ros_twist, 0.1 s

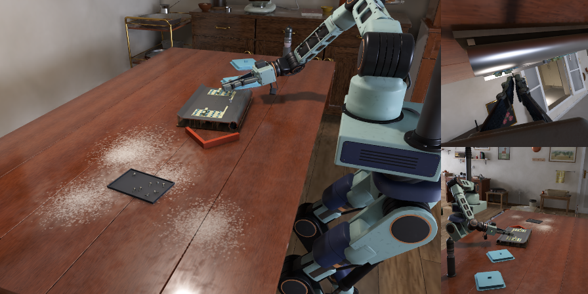R 536 -340 70, 82 50 -28, -52 85 1, 6. Base. Camera 107 933 554, 30 -82 -49, -94 -34 0

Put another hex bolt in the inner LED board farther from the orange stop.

twist: {linear: {x: 0.006, y: -0.007, z: -0.020}, angular: {x: 0.00, y: 0.00, z: 0.00}}
gripper: {position: 0.005}
cmd_vel: {linear: {x: 0.000, y: 0.000}, angular: {z: 0.00}}
